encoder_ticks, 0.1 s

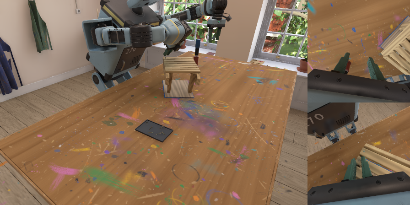R joints 129 13 -92 99 -44 82 97, 330 41 209, -60 18 -78, 26 97 2, 15. L joints 142 53 -93 94 104 -104 13, 520 320 282, 0 -1 -100, -49 -87 0, 52. Torso joints 358. Base. Camera 974 -1011 563, -50 71 -50, 81 58 2
3516,2200,997,3173,1550,2978,3147,15,3667,2651,993,3115,3237,870,2194,52,358,0,0,2048

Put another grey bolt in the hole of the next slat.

3516,2200,997,3173,1550,2978,3147,15,3667,2651,993,3115,3237,870,2194,52,358,0,0,2048
